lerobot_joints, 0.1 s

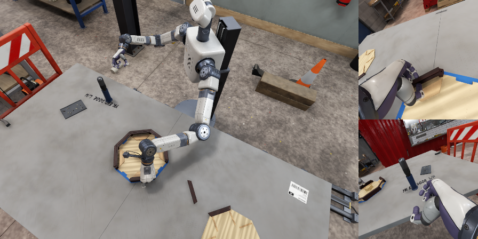R joints 38 41 -24 99 88 -61 30, 578 -135 129, -18 79 -58, 97 25 4, 20, tips 17 22 106, 17 71 107, 7 43 74, -10 40 66, -21 39 59. L joints 36 54 -9 72 23 -90 72, 559 646 29, 13 -11 -98, -13 -99 10, 7, tips 17 -32 106, 18 -62 108, 7 -45 63, -10 -43 56, -22 -42 51. Torso joints 555. Base. Camera 490 940 1048, -18 -51 -84, -96 26 5
{"right_j1.pos": 37.6, "right_j2.pos": 40.9, "right_j3.pos": -24.1, "right_j4.pos": 98.8, "right_j5.pos": 88.1, "right_j6.pos": -61.3, "right_j7.pos": 29.9, "right_grip.pos": 21, "right_thumb_x.pos": 16.9, "right_thumb_y.pos": 22.2, "right_thumb_z.pos": 106.2, "right_index_x.pos": 16.7, "right_index_y.pos": 71.4, "right_index_z.pos": 107.5, "right_middle_x.pos": 6.5, "right_middle_y.pos": 43.2, "right_middle_z.pos": 73.8, "right_ring_x.pos": -10.3, "right_ring_y.pos": 40.1, "right_ring_z.pos": 65.9, "right_little_x.pos": -21.2, "right_little_y.pos": 39.3, "right_little_z.pos": 59.4, "left_j1.pos": 35.7, "left_j2.pos": 54.1, "left_j3.pos": -9.0, "left_j4.pos": 72.1, "left_j5.pos": 23.4, "left_j6.pos": -90.3, "left_j7.pos": 71.6, "left_grip.pos": 7, "left_thumb_x.pos": 17.3, "left_thumb_y.pos": -31.9, "left_thumb_z.pos": 105.7, "left_index_x.pos": 18.2, "left_index_y.pos": -62.4, "left_index_z.pos": 108.2, "left_middle_x.pos": 6.5, "left_middle_y.pos": -44.8, "left_middle_z.pos": 62.9, "left_ring_x.pos": -10.3, "left_ring_y.pos": -43.2, "left_ring_z.pos": 56.0, "left_little_x.pos": -21.5, "left_little_y.pos": -42.0, "left_little_z.pos": 51.1, "t1.pos": 555.0, "forward.pos": 0.0, "left.pos": 0.0, "turn_left.pos": 0.0}

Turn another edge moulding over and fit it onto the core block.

{"right_j1.pos": 37.6, "right_j2.pos": 40.9, "right_j3.pos": -24.1, "right_j4.pos": 98.8, "right_j5.pos": 88.1, "right_j6.pos": -61.3, "right_j7.pos": 29.9, "right_grip.pos": 21, "right_thumb_x.pos": 16.7, "right_thumb_y.pos": 22.5, "right_thumb_z.pos": 107.0, "right_index_x.pos": 16.8, "right_index_y.pos": 70.9, "right_index_z.pos": 107.7, "right_middle_x.pos": 6.5, "right_middle_y.pos": 43.3, "right_middle_z.pos": 73.5, "right_ring_x.pos": -10.3, "right_ring_y.pos": 40.0, "right_ring_z.pos": 65.9, "right_little_x.pos": -20.7, "right_little_y.pos": 38.6, "right_little_z.pos": 58.6, "left_j1.pos": 35.7, "left_j2.pos": 54.1, "left_j3.pos": -9.0, "left_j4.pos": 72.1, "left_j5.pos": 23.4, "left_j6.pos": -90.3, "left_j7.pos": 71.6, "left_grip.pos": 0, "left_thumb_x.pos": 17.3, "left_thumb_y.pos": -33.9, "left_thumb_z.pos": 104.7, "left_index_x.pos": 18.3, "left_index_y.pos": -57.8, "left_index_z.pos": 106.2, "left_middle_x.pos": 6.6, "left_middle_y.pos": -44.8, "left_middle_z.pos": 62.8, "left_ring_x.pos": -10.6, "left_ring_y.pos": -42.8, "left_ring_z.pos": 55.3, "left_little_x.pos": -21.1, "left_little_y.pos": -42.1, "left_little_z.pos": 51.1, "t1.pos": 554.9, "forward.pos": 0.0, "left.pos": -0.1, "turn_left.pos": 0.0}
